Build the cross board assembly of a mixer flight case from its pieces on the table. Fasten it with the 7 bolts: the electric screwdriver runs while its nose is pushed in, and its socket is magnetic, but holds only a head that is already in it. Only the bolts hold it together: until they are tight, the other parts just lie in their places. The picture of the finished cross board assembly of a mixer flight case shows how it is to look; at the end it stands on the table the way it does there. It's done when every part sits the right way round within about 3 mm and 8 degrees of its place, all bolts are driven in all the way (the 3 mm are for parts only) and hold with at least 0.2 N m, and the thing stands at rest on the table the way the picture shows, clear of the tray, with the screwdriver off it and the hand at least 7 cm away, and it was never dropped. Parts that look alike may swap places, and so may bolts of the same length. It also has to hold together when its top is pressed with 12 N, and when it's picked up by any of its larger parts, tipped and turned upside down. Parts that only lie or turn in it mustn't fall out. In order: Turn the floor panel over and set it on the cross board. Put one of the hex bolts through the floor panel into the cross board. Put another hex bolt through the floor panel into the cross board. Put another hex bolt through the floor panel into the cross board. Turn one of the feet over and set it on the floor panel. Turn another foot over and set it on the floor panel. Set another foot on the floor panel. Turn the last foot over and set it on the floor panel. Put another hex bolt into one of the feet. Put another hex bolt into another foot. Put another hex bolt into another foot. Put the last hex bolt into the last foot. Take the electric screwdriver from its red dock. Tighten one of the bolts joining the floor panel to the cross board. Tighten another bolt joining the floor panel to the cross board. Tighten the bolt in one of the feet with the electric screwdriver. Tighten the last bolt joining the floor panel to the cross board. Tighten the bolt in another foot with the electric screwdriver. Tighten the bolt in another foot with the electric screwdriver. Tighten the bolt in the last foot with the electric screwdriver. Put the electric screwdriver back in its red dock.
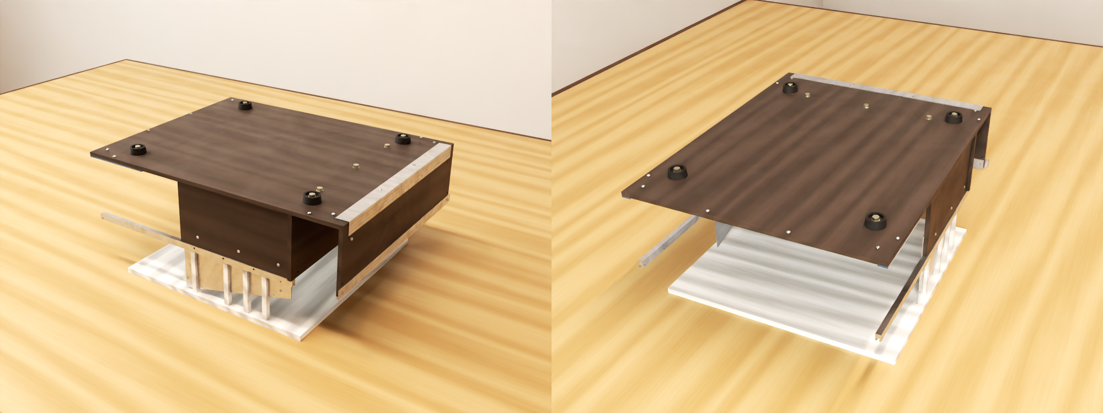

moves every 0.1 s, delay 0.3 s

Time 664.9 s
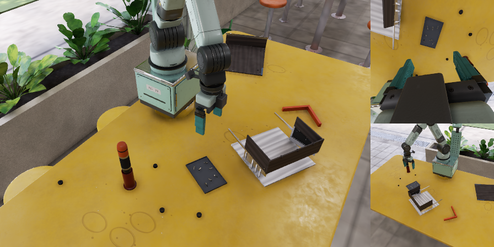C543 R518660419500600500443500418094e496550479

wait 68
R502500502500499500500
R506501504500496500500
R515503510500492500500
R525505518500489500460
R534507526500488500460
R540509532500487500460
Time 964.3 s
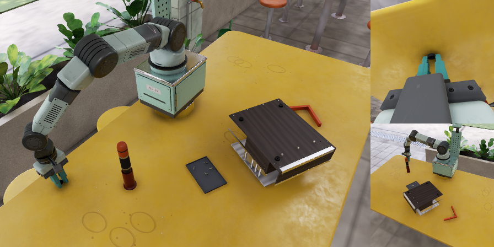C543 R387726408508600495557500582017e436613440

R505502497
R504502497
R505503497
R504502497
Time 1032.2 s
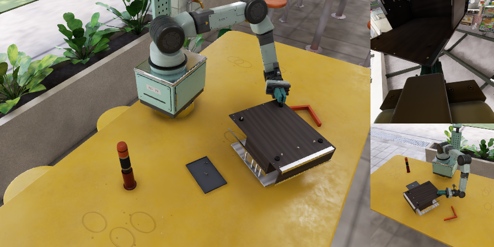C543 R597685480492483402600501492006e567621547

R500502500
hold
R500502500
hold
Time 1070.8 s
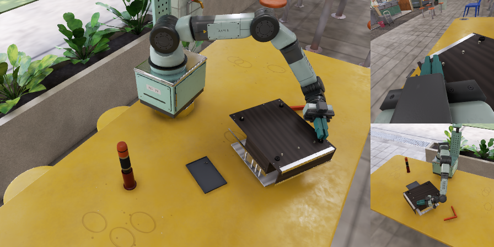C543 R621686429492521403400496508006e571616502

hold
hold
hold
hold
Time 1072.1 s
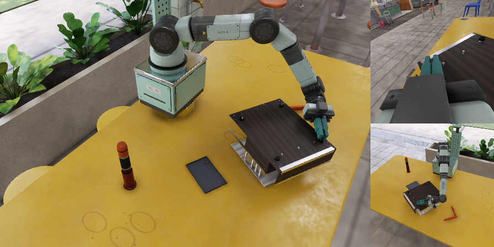C543 R621686429492521403400496508006e570616499

hold
hold
hold
hold
hold
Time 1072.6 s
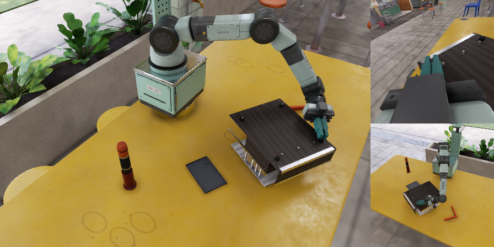C543 R621686429492521403400496508006e570616499

hold
hold
hold
hold
hold
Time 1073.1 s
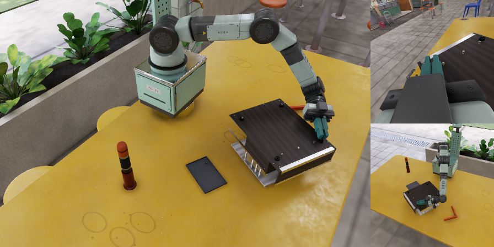C543 R621686429492521403400496508006e570616499

hold
hold
hold
hold
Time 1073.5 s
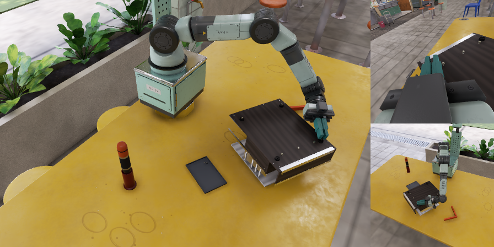C543 R621686429492521403400496508006e570616499

hold
hold
hold
hold
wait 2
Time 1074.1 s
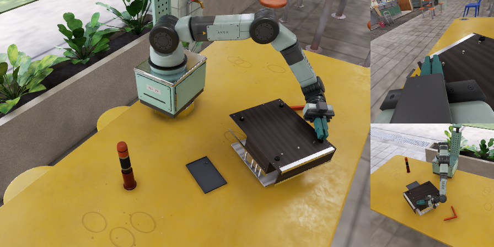C543 R621686429492521403400496508006e570616499

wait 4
R500501500
R500498500500500500500
R500498500500500499500
R500498500501500497500
R500499500501500497500
R500500500500500497500
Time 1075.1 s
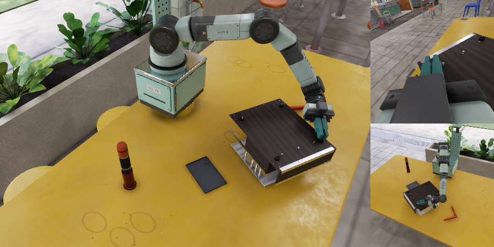C543 R621686429492521403400496508006e570616499

hold
R500502500
R500502500
R500502500
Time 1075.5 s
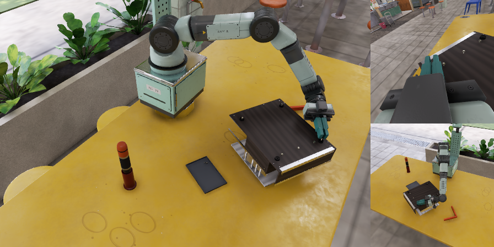C543 R621686429492522403400501508006e570615499

hold
R500501500
hold
hold
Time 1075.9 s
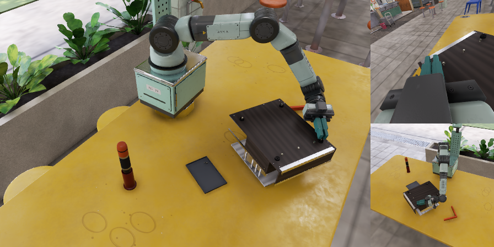C543 R621686429493522403400501508006e570615499

hold
hold
Re498500491
hold
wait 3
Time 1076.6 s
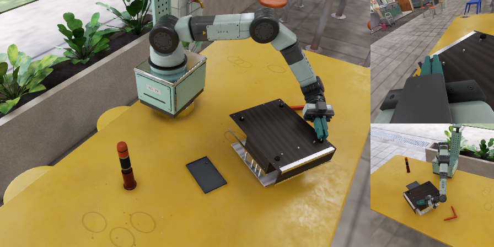C543 R621686429493522403400501508006e570616498

hold
hold
hold
hold
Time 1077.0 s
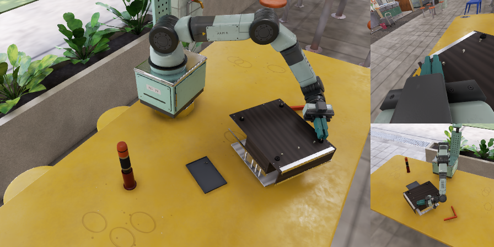C543 R621686429493522403400501508006e570616497

hold
hold
hold
hold
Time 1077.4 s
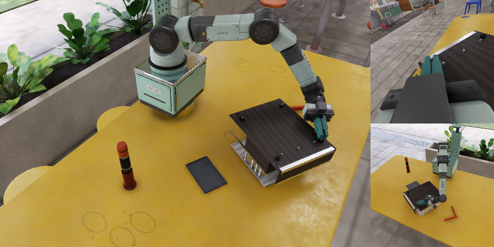C543 R621686429493522403400501508006e570615497

hold
hold
hold
hold
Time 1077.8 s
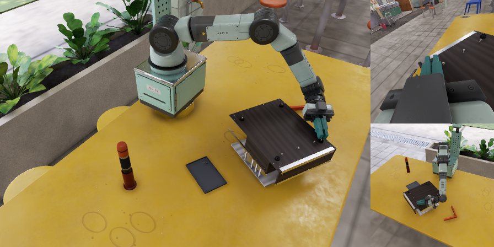C543 R621686429493522403400501508006e570615497

R500502500
hold
hold
hold
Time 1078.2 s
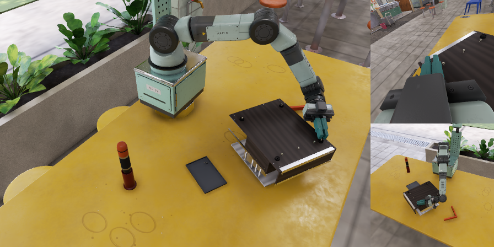C543 R621686429493522403400501508006e570615497

hold
hold
hold
hold
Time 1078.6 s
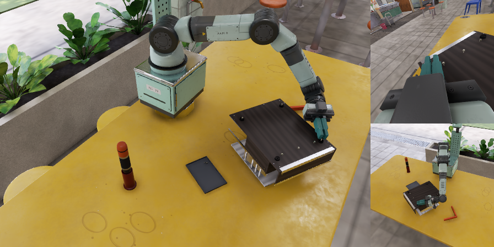C543 R621686429492521403400501508006e570616497

hold
hold
hold
hold
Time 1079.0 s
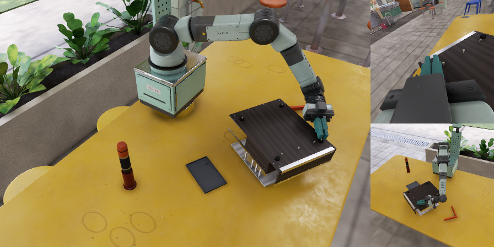C543 R621686429492521403400501508006e570616497

hold
hold
hold
hold
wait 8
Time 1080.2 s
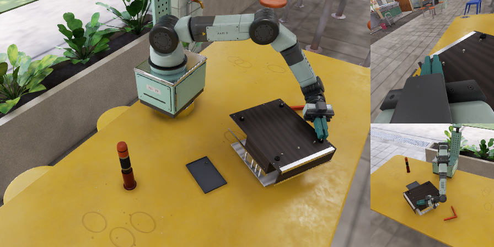C543 R621686429492521403400501508006e570616497

R500501500
R500499500
R500498500499500500500
R499498500498500501500
R499499500498500501500
R499499500498500501500
hold
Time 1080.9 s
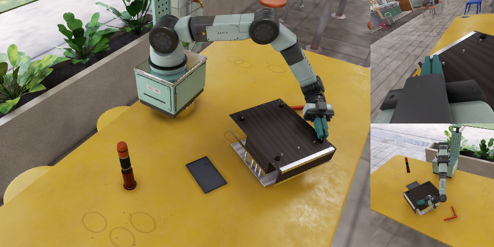C543 R621686429493521403400501508006e570615497

R500501500
R500502499
R500503500
R500502500
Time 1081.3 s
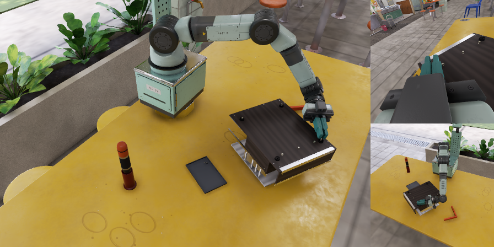C543 R621686429492519402400500508006e570616498

hold
hold
hold
hold
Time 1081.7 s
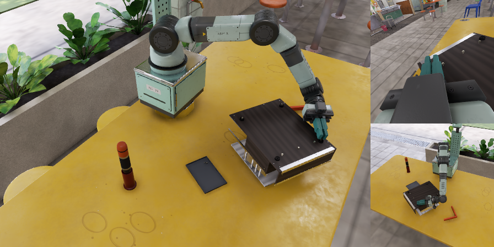C543 R621686429492518402400500508006e570617498

hold
hold
Re499501495
hold
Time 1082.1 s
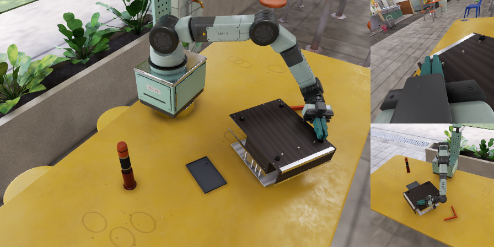C543 R621686429492518402400500508006e570617498

hold
hold
hold
hold
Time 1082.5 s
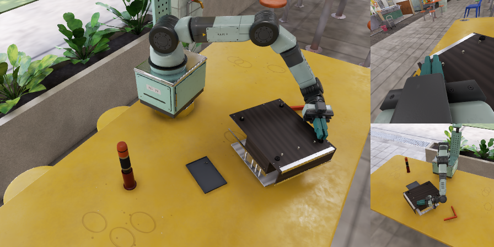C543 R621686429492518402400500508006e570617496

hold
hold
hold
hold
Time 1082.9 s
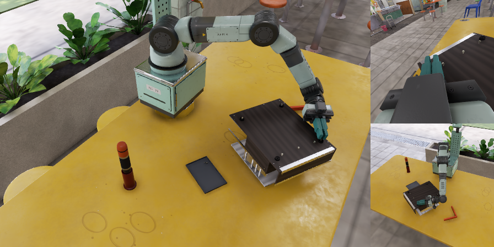C543 R621686429492518402400500508006e570617496

hold
hold
hold
hold
